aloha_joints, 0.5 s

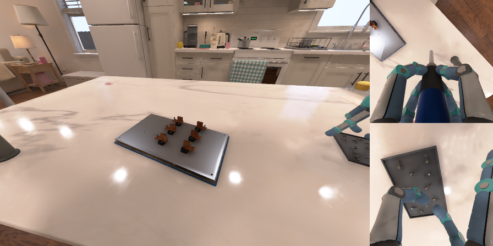R joints 64 75 -82 88 90 -67 20, 470 -458 47, 0 -3 -100, 99 11 0, 12, tips 0 -13 111, 95 0 110, 0 12 111, -95 0 110. L joints 67 89 -40 123 -70 102 -135, 347 350 300, -1 -1 -100, -99 17 1, 23, tips 0 19 122, 18 0 122, 0 -18 122, -19 0 122. Torso joints 414. Base. Camera 165 7 265, 83 7 -56, 8 -100 0
[1.177, 1.549, -0.698, 2.153, -1.218, 1.788, -2.355, 0.18, 0.000, 0.019, 0.122, 0.018, 0.000, 0.122, 0.000, -0.018, 0.122, -0.019, 0.000, 0.122, 1.126, 1.311, -1.425, 1.530, 1.579, -1.170, 0.350, 0.09, 0.000, -0.013, 0.111, 0.095, 0.000, 0.110, 0.000, 0.012, 0.111, -0.095, 0.000, 0.110, 0.414, 0.000, 0.000, 0.000]

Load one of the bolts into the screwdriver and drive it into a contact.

[1.178, 1.549, -0.697, 2.152, -1.217, 1.790, -2.355, 0.06, 0.000, -0.007, 0.105, -0.019, 0.001, 0.091, -0.001, 0.019, 0.090, 0.019, 0.001, 0.087, 1.068, 1.291, -1.426, 1.509, 1.573, -1.108, 0.406, 0.10, 0.000, -0.013, 0.111, 0.097, 0.000, 0.108, 0.000, 0.013, 0.111, -0.097, 0.000, 0.108, 0.414, 0.000, 0.000, 0.000]
